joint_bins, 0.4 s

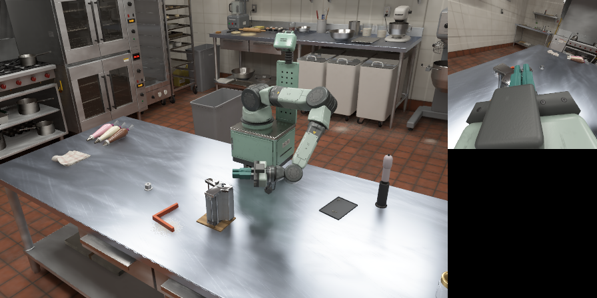R joints -82 77 -46 100 -40 63 120, 429 131 213, 51 -86 1, -79 -47 39, 6. Camera 1507 891 947, -72 -54 -43, -59 81 -4

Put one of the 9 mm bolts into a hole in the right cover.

128 144 111 124 137 123 173 0
